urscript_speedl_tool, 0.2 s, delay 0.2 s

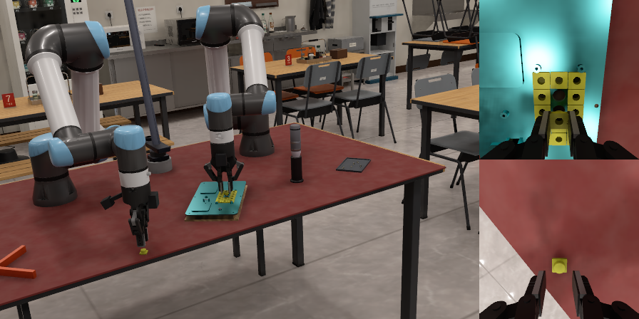R -302 614 1332, 0 100 0, 5 0 100, 29. L -84 603 1656, 0 100 -1, 99 -1 -11, 19. Camera 1427, -2 30 95, 100 6 0

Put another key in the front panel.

speedl(in_tool([-0.001, 0.000, 0.028, 0.00, 0.00, 0.00]), a=5) # right
rq_move(167) # right
speedl(in_tool([0.001, 0.000, 0.015, 0.00, 0.00, 0.00]), a=5) # left
rq_move(217) # left
